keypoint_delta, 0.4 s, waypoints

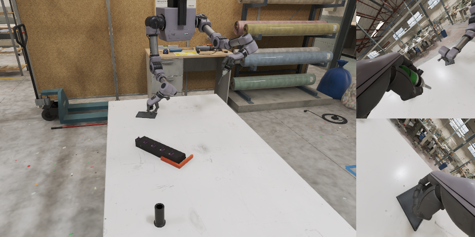R -180 802 1673, -7 99 8, -93 -4 -36, 0, tips 15 40 108, 21 51 109, 5 44 67, -12 41 59, -27 39 54. L 334 452 1655, -36 92 -14, 85 38 36, 28, tips 14 -25 124, 22 -68 125, 5 -68 125, -12 -43 56, -28 -40 51. Base. Camera 831, 1 45 89, 100 -2 0

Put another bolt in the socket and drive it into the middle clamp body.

R500493498505500503496500500t501504498i500497498m500500500r500500501l500500501 L500499499488494496512504506t504466487i499521493m500519492r500501500l501501501 B500500500
